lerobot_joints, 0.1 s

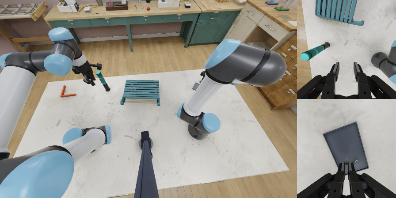R joints -39 8 128 133 92 110, 467 -587 57, -5 0 -100, -51 86 3, 6. L joints -3 -25 111 87 90 93, 379 300 330, 0 0 -100, -100 -10 0, 36. Camera -94 -7 847, 49 -6 -87, -11 -99 0
{"right_j1.pos": -39.0, "right_j2.pos": 8.2, "right_j3.pos": 127.9, "right_j4.pos": 133.4, "right_j5.pos": 91.6, "right_j6.pos": 110.2, "right_grip.pos": 7, "left_j1.pos": -2.6, "left_j2.pos": -24.6, "left_j3.pos": 111.5, "left_j4.pos": 86.7, "left_j5.pos": 90.0, "left_j6.pos": 92.9, "left_grip.pos": 43}

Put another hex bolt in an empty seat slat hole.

{"right_j1.pos": -37.1, "right_j2.pos": 6.1, "right_j3.pos": 124.7, "right_j4.pos": 121.5, "right_j5.pos": 87.4, "right_j6.pos": 104.0, "right_grip.pos": 0, "left_j1.pos": -2.6, "left_j2.pos": -24.6, "left_j3.pos": 111.5, "left_j4.pos": 86.7, "left_j5.pos": 90.0, "left_j6.pos": 92.9, "left_grip.pos": 43}
